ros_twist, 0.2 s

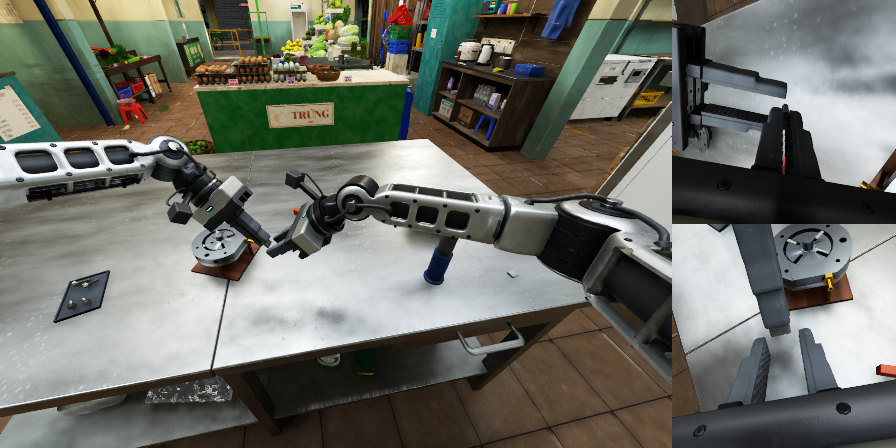R 476 121 133, 13 75 -64, 99 -17 0, 28. L 481 152 148, -12 -64 -76, 14 75 -65, 5. Base. Head 0 40. Camera 125 0 484, 77 0 -64, 0 -100 0

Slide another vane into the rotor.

right_twist: {linear: {x: -0.058, y: -0.068, z: 0.043}, angular: {x: -0.07, y: 0.00, z: 0.02}}
right_gripper: {position: 0.028}
left_twist: {linear: {x: 0.032, y: 0.071, z: 0.009}, angular: {x: 0.21, y: 0.20, z: 0.19}}
left_gripper: {position: 0.000}
cmd_vel: {linear: {x: 0.000, y: 0.000}, angular: {z: 0.00}}
head: {pan: 0.00, tilt: 0.00}
